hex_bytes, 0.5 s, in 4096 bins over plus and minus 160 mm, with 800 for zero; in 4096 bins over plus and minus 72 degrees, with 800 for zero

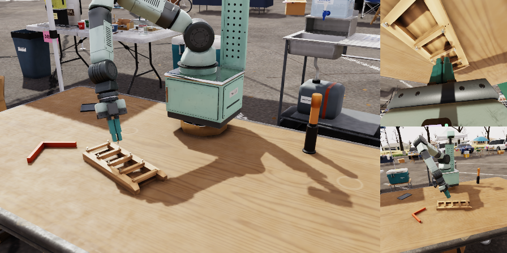R -246 518 1090, 20 91 -36, 91 -4 41, 6. Camera 616, 0 40 92, 100 0 0

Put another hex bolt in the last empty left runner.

2F77D5ABA6C66DE60CFF3
